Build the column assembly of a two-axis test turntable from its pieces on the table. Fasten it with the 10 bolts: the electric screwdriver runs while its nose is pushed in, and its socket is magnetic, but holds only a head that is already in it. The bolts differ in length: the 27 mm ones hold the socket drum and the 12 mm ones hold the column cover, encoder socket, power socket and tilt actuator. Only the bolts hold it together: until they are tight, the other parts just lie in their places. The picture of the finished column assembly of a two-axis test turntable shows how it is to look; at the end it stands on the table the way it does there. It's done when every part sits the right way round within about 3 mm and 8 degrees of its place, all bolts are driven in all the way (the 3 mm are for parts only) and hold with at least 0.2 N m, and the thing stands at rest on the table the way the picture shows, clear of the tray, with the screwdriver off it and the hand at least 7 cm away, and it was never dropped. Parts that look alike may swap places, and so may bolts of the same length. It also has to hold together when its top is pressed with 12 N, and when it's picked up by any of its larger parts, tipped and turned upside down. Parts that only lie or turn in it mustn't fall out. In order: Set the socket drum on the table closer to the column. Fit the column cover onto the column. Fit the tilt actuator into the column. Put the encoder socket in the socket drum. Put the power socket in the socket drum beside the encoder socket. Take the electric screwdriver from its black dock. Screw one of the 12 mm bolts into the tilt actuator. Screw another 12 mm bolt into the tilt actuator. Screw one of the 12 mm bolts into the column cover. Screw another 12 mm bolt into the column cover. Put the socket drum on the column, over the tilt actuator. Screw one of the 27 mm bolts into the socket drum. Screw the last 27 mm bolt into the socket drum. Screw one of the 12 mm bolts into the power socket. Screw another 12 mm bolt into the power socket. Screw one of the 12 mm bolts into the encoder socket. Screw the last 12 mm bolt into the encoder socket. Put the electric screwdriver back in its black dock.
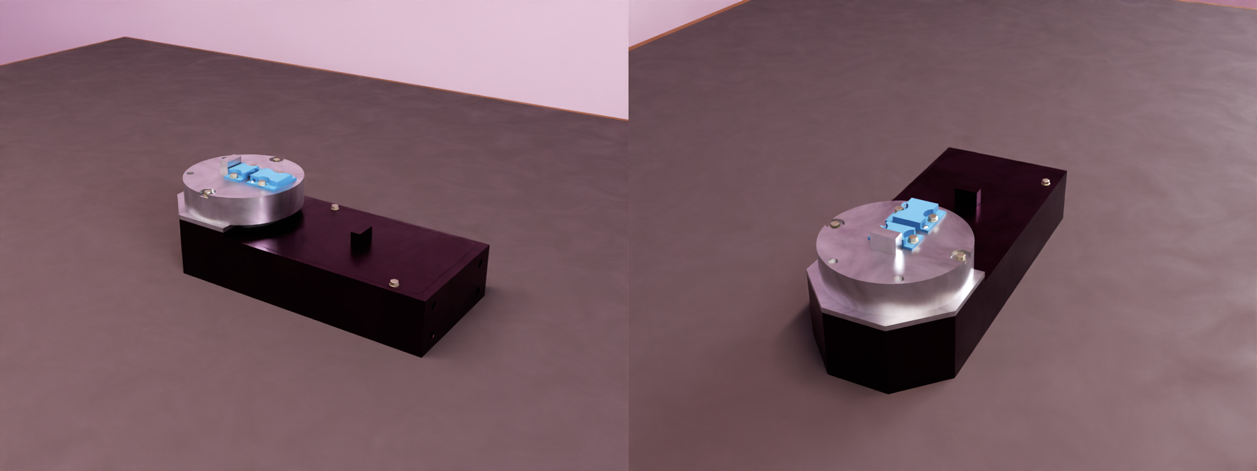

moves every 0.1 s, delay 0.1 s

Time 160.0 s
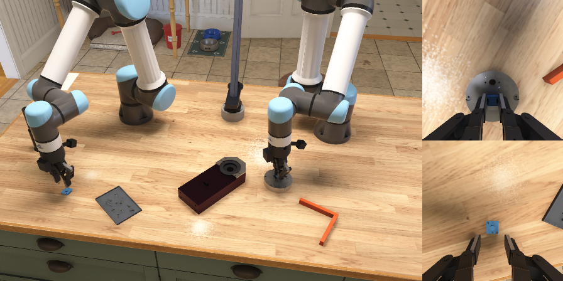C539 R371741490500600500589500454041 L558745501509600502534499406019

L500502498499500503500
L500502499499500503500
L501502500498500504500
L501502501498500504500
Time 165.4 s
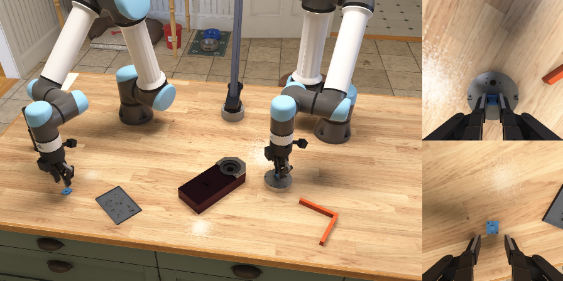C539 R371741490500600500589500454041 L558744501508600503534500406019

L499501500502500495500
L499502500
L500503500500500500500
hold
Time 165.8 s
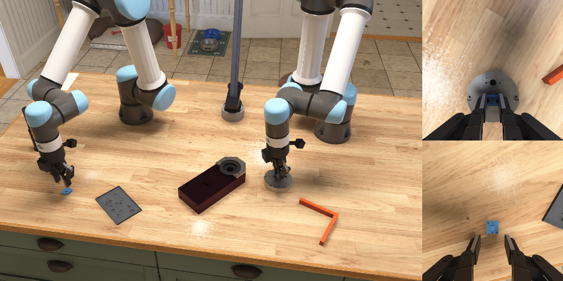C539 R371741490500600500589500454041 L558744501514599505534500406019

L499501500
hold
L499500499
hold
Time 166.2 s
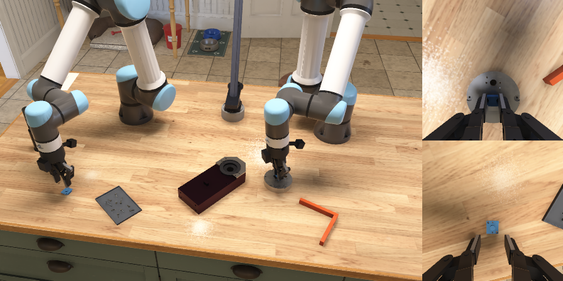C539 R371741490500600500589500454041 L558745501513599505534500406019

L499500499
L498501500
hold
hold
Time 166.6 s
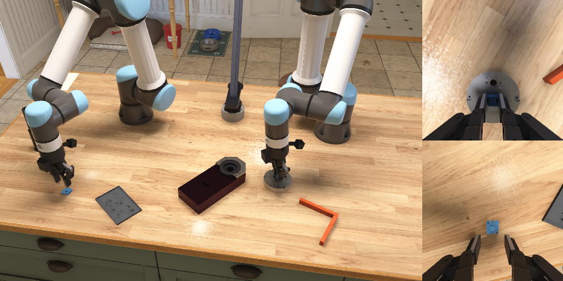C539 R371741490500600500589500454041 L557745501513599505534500406019

L500501499
L501500498499500501500
L501500498499500502500
L500500499499500503500
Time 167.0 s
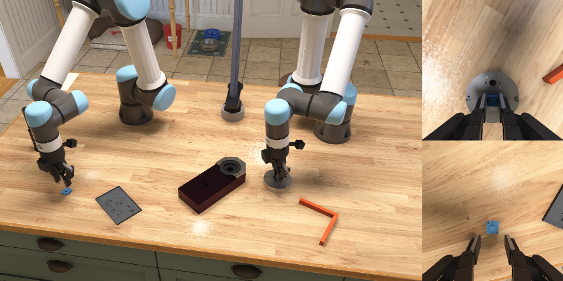C539 R371741490500600500589500454041 L557745500512599504534500406019

L500501500499500504500
L500501501498500504500
L501501502498500504500
L502502502499500504500
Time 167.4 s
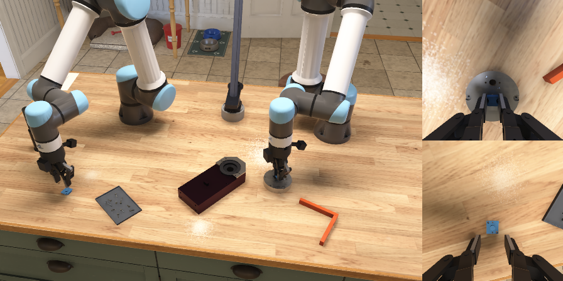C539 R371741490500600500589500454041 L557745500507600502534500406019

hold
L501503502
L501503502500500500500
L501502502
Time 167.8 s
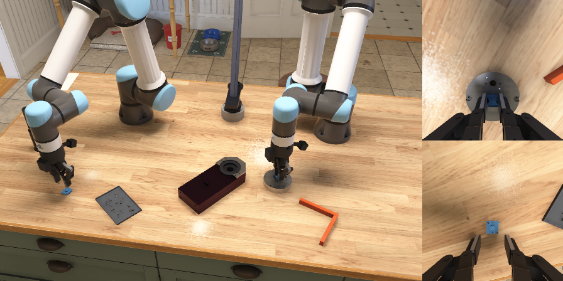C539 R371741490500600500589500454041 L558745501503600501534500406019

hold
hold
L500502501
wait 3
L500501501501500499500
L501499500501500497500
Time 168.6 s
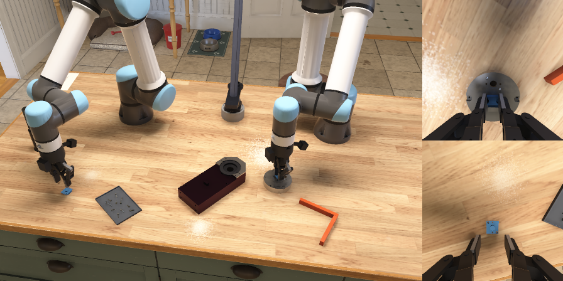C539 R371741490500600500589500454041 L558745501503600501534500406019

L501497500501500496500
L500496500501500497500
L500497500501500498500
hold
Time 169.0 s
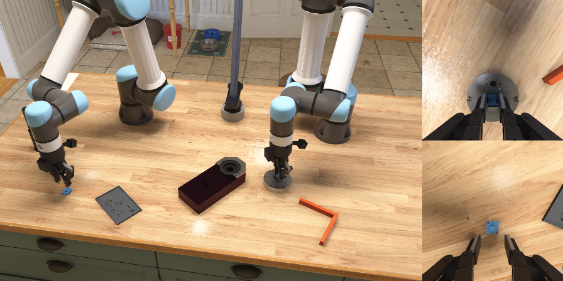C539 R371741490500600500589500454041 L558744501508600502534500406019

hold
hold
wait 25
L499500500501500499500
L499500499501501497500
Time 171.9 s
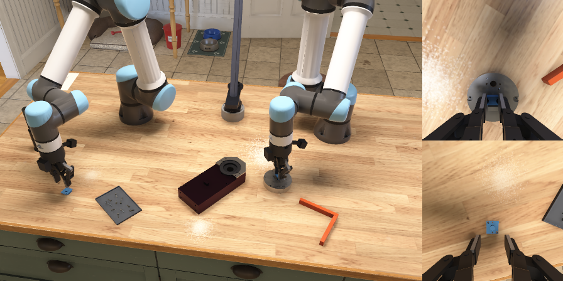C539 R371741490500600500589500454041 L558744501509600503534500406019

L499500498501501496500
L499501499501501496500
L499502500
L499502500
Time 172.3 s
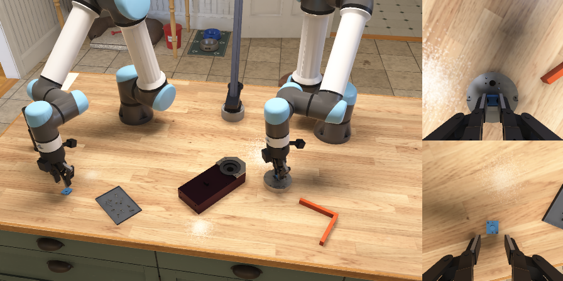C539 R371741490500600500589500454041 L558744500514599505533500406019

hold
L500501500
L499501500
L499501500
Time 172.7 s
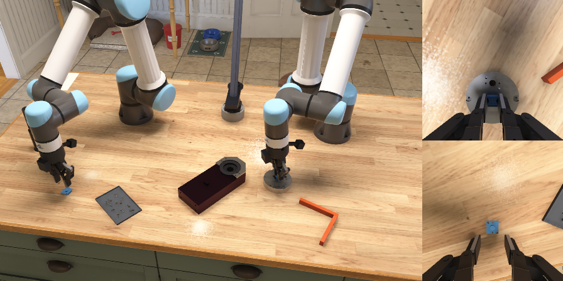C539 R371741490500600500589500454041 L557745500514599505533500406019

L499501500
L499501500
L498500500
L498500500
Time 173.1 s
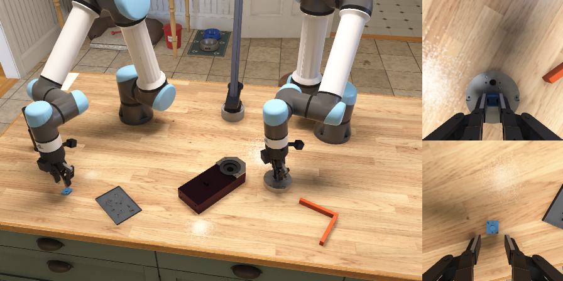C539 R371741490500600500589500454041 L557745500514599505533500406019

hold
hold
L500501499500500501500
L500501498
L500500498500500502500
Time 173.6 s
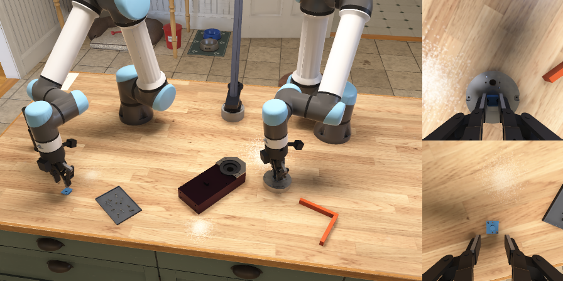C539 R371741490500600500589500454041 L557745500514599505533500406019

L500500498499500503500
L500500500498500504500
L500500501498500504500
L501501501498500504500
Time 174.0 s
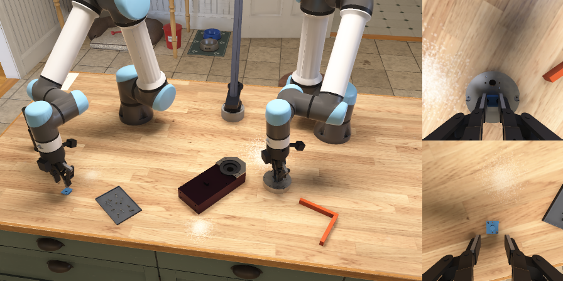C539 R371741490500600500589500454041 L557746500510599504533500406019

L501501501499500504500
L501501501499500503500
L502502501
L501501501
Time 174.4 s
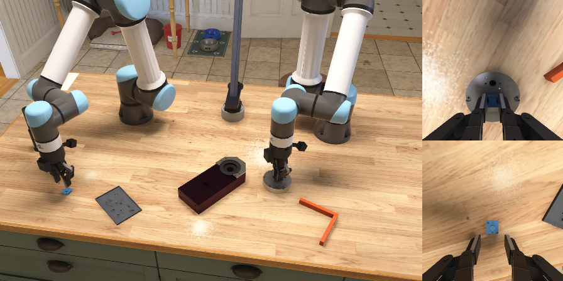C539 R371741490500600500589500454041 L557746500504600501533500406019

L501500501
hold
hold
hold
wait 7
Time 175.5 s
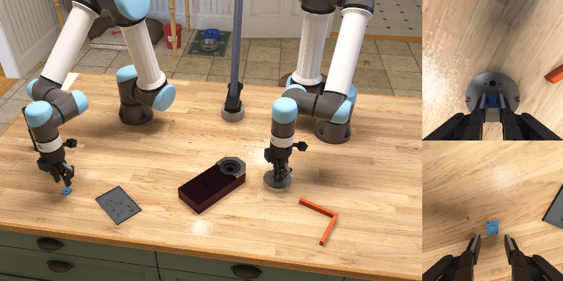C539 R371741490500600500589500454041 L557746500504600501533500406019

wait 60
R500501500
R500506501
R500512502
R500517502
R500518501
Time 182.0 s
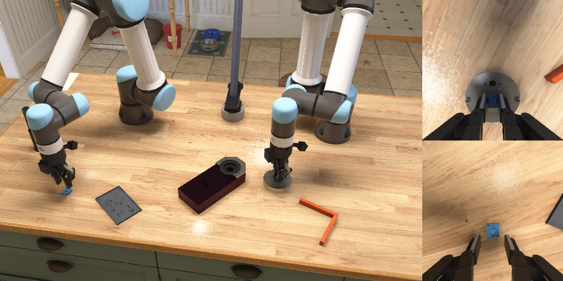C539 R371745491500600500589500454041 L557746500504600501533500406019

R501515501
R501509501
R500506500
R500504500
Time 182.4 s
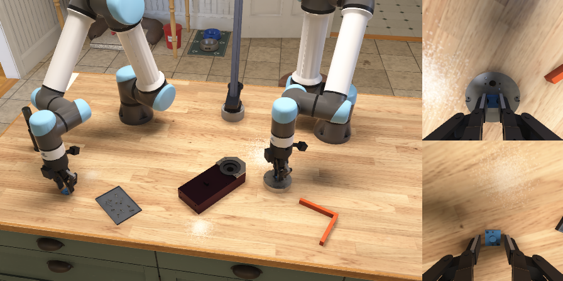C539 R371750491500600500589500454041 L557746500504600501533500406019

R500503500
R500503500
hold
hold
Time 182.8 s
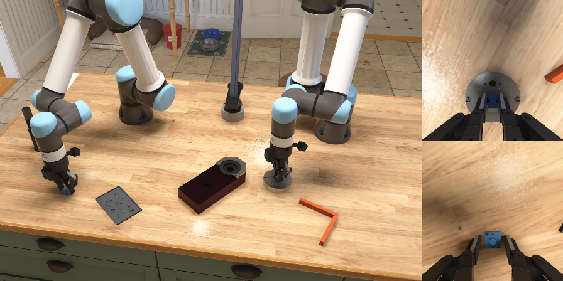C539 R371752491500600500589500454041 L557746500504600501533500406019

R500500500500500500481
hold
hold
hold
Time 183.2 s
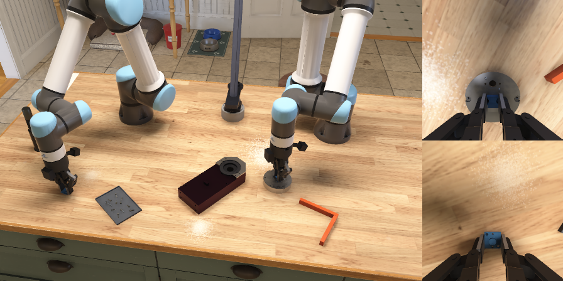C539 R371752491500600500589500454027 L557746500504600501533500406019

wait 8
L500499500
L500499500500500500514
L500500500500500500506
hold
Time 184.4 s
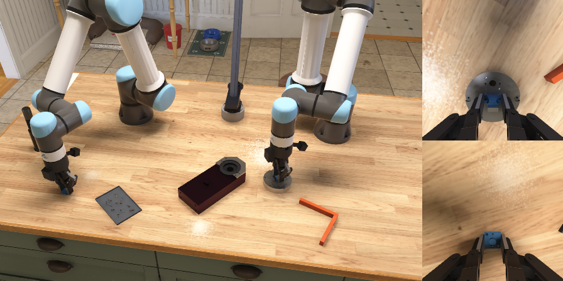C539 R371752491500600500589500454027 L557746500504600501533500406034

hold
R500498500 L500497499
R500493500 L499492499
R502486500501499499500 L497485500499500501500
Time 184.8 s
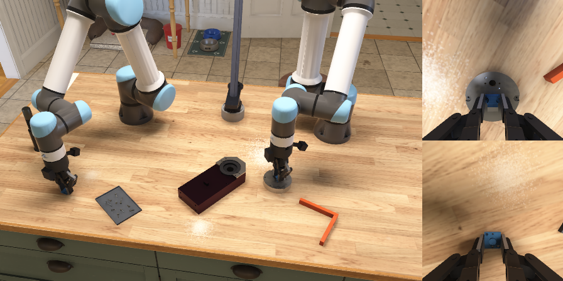C539 R371751491500600500589500454027 L557745500504600501533500406026

R507478502502496496500 L492478503497499502500
R515474506504492492500 L484473506493499505500
R528476511508486486500 L473473512489498510500
R537479514510482480500 L466473517486497513500
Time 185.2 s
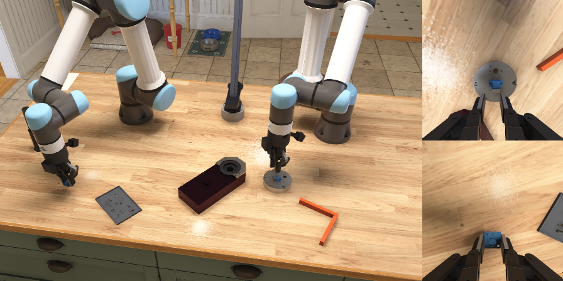C539 R376742493508600504593494462027 L552735502498600493534494406026

R540479516511481476500 L464472518486498515500
R540478516510481475500 L464472518487499517500
R541477514508482474500 L464474518488499518500
R542478512508484473500 L463475517489499519500
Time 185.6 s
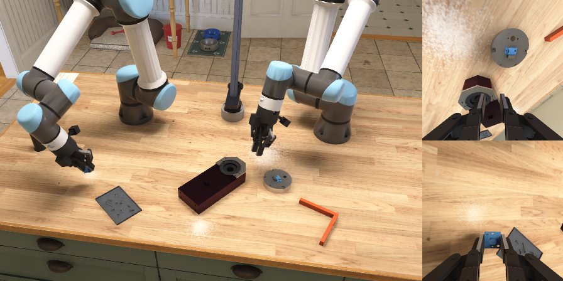C539 R391733499533592522594470485027 L538724509479594474540484410026

R543477513507486471500 L461475516491500520500
R543476514506488470500 L460474516492502521500
R540478514505490471500 L462474515493503521500
R540480515505492471500 L462474516493503522500
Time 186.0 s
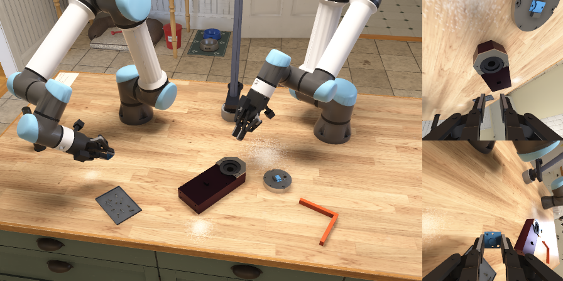C539 R412722506562567541573432501027 L519711517451578460545483412026

R539480515504494472500 L463475517494504522500
R540479515504496472500 L463475519495505523500
R541478515504498472500 L464474518496506523500
R541478515503500473500 L465474517497507522500
